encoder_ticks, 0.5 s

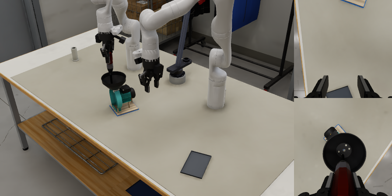R joints 16 27 -30 74 13 82 75, 461 -54 315, 0 2 -100, 87 50 1, 30. L joints -27 25 -53 91 21 74 60, 472 260 280, 0 0 -100, -100 0 0, 51. Camera 1416 1238 1095, -57 -61 -54, -71 70 -4
2231,2355,1710,2886,2191,2978,2904,30,1746,2328,1445,3085,2282,2895,2734,51

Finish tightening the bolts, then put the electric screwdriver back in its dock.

2227,2356,1711,2914,2193,2950,2902,19,1746,2328,1445,3084,2282,2895,2734,51
